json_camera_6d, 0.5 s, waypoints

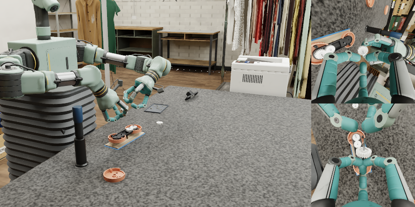R -148 56 1290, 40 66 64, 34 54 -77, 0, tips 0 -9 132, 7 4 133, -6 3 132. L -111 2 1313, -57 73 -39, 13 -39 -91, 15, tips 0 16 133, 13 -8 132, -14 -8 133. Base. Camera 555, 0 -96 -30
{"right": {"position": [-0.148, 0.056, 1.290], "rotation": [0.853, -0.522, 0.010, 0.339, 0.539, -0.771], "gripper": 0.000, "thumb": [0.000, -0.009, 0.132], "index": [0.007, 0.004, 0.133], "middle": [-0.006, 0.003, 0.132]}, "left": {"position": [-0.111, 0.002, 1.313], "rotation": [0.815, 0.565, -0.130, 0.127, -0.393, -0.911], "gripper": 0.015, "thumb": [0.000, 0.016, 0.133], "index": [0.013, -0.008, 0.132], "middle": [-0.014, -0.008, 0.133]}, "base": [0.000, 0.000, 0.000]}

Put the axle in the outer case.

{"right": {"position": [-0.148, 0.057, 1.290], "rotation": [0.853, -0.522, 0.009, 0.339, 0.539, -0.771], "gripper": 0.000, "thumb": [0.000, -0.006, 0.131], "index": [0.002, 0.001, 0.130], "middle": [-0.002, 0.001, 0.129]}, "left": {"position": [-0.117, 0.012, 1.305], "rotation": [0.816, 0.564, -0.128, 0.066, -0.310, -0.949], "gripper": 0.016, "thumb": [0.000, 0.016, 0.133], "index": [0.014, -0.008, 0.133], "middle": [-0.014, -0.008, 0.133]}, "base": [0.000, 0.000, 0.000]}
